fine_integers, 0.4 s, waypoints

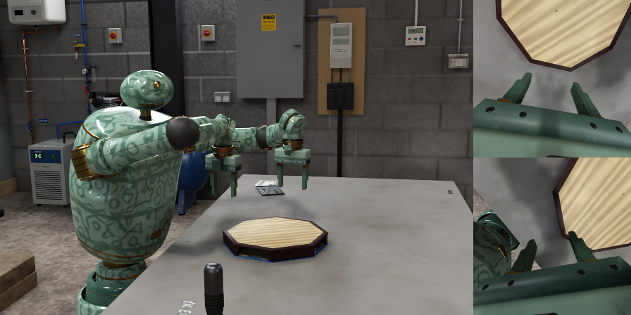R 381 82 914, 0 0 -100, 100 0 0, 60. L 555 241 919, 0 -1 -100, -100 1 0, 75. Base. Camera 1268 -1459 1373, -47 86 -19, 88 47 -2
38144,8216,91403,22238,22132,-6,6037,55491,24095,91909,22101,-22221,115,7453,0,0,0

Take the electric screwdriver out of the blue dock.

38191,8056,91404,22257,22145,18,6037,55531,23931,91932,22124,-22228,65,7453,2182,-7843,16
